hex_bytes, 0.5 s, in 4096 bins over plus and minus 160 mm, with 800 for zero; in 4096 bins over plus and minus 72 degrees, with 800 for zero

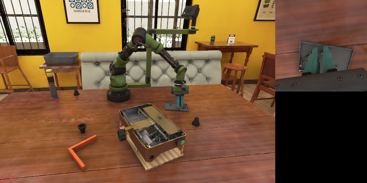R 264 499 896, 3 98 -19, -98 0 -18, 13. Camera 535, 0 42 91, 100 -1 0

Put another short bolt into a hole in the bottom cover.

7FA7FD8D77F882D7FDDBA
